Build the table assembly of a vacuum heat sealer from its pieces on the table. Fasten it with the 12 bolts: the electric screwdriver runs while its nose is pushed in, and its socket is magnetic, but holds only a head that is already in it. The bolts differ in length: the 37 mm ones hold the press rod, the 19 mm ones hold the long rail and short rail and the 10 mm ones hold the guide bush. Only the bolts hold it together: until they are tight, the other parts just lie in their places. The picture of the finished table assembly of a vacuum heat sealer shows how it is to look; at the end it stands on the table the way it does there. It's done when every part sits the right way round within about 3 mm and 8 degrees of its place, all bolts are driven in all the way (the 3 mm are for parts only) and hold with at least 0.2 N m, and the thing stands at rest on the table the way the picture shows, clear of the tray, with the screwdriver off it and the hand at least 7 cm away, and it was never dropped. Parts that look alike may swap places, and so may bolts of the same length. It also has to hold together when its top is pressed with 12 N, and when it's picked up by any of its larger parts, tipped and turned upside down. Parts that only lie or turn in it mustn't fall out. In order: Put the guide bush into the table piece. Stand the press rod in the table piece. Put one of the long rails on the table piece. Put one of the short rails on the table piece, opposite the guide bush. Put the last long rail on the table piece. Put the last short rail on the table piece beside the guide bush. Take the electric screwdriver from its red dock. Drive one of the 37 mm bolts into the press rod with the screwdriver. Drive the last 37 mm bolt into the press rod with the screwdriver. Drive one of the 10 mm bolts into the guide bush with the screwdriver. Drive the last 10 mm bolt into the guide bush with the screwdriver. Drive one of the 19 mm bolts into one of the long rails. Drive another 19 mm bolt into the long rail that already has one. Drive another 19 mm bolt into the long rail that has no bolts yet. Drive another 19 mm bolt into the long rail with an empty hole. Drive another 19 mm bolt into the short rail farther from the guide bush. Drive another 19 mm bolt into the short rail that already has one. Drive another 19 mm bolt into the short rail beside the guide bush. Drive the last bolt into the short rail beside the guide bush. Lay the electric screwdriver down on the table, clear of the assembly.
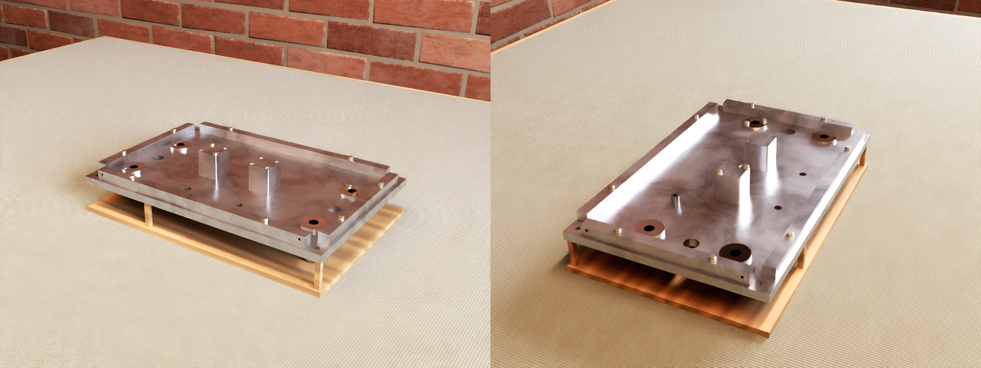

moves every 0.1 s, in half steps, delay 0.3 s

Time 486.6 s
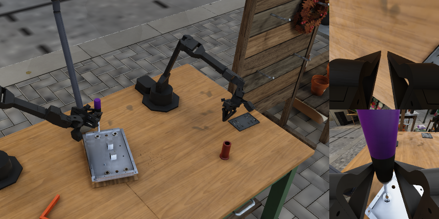C539 R440815632548540578586494450031 L600837654478592468558538572012

L622512560523522469500
L615514558524522471500
L600516550521520477500
L586520542518518480500
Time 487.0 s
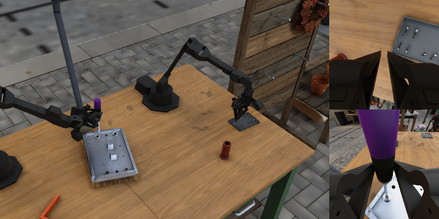C539 R440815632548540578586494450031 L618841663492598480571520568012

L566522531512514485500
L548520521509510488500
L532516513
L516512509504502495500
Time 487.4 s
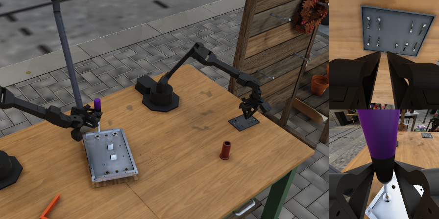C539 R440815632548540578586494450031 L633846672501600493579503561012

L511504505
L507498504499500498500
L505494504499500498500
hold
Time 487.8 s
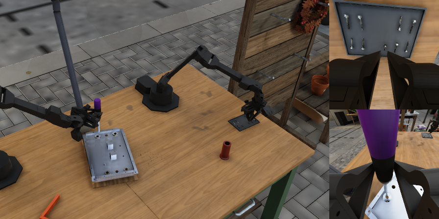C539 R440815632548540578586494450031 L637852674504600497582499557012

hold
hold
hold
hold
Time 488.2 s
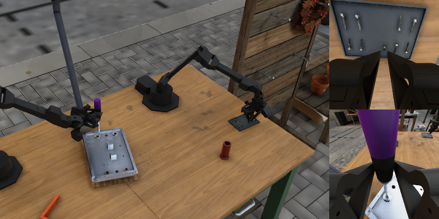C539 R440815632548540578586494450031 L637853675504600498582498557012

hold
hold
hold
hold
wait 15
